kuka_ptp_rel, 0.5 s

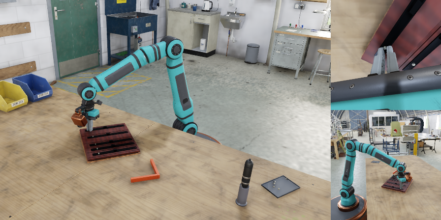R joints 27 10 105 1 64 -38, 657 -301 37, 0 1 -100, -19 98 1, 6. Base. Camera 1671 807 858, -77 -47 -43, -54 84 5

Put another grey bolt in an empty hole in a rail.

PTP_REL {A1 0.60, A2 -0.26, A3 0.33, A4 0.16, A5 -0.59, A6 50.25}
GRIP(6.3)
